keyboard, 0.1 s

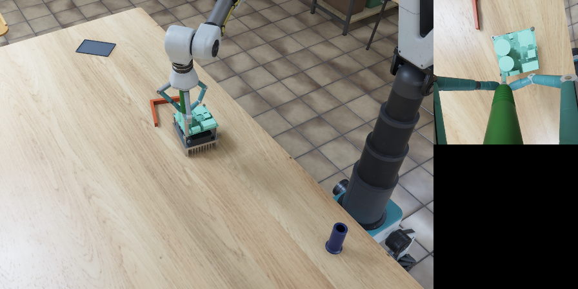R -80 977 1059, 3 100 5, 95 -1 -32, 21, tips 0 -19 165, 13 5 165, -17 7 166. Base. Camera 1141, 1 72 69, 100 -1 0

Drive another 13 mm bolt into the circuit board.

> x15
